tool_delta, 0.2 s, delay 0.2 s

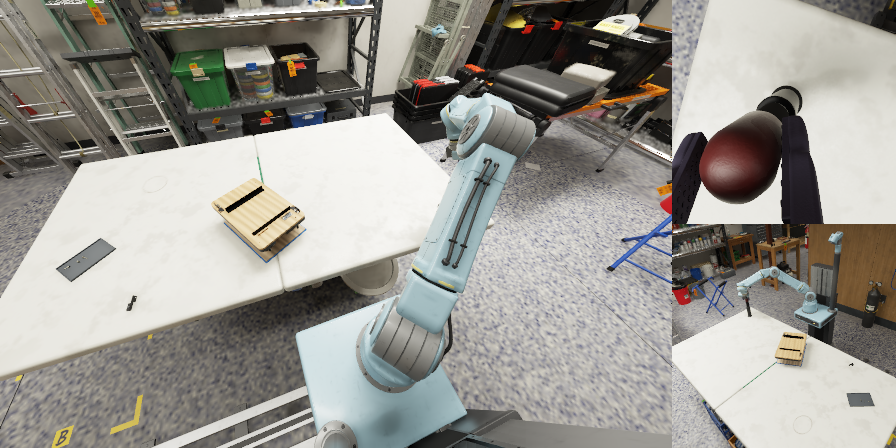R 444 497 632, 36 88 -31, -65 0 -76, 46. Base. Camera 701, 0 78 62, 100 0 0

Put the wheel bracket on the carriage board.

R504503493500500500500
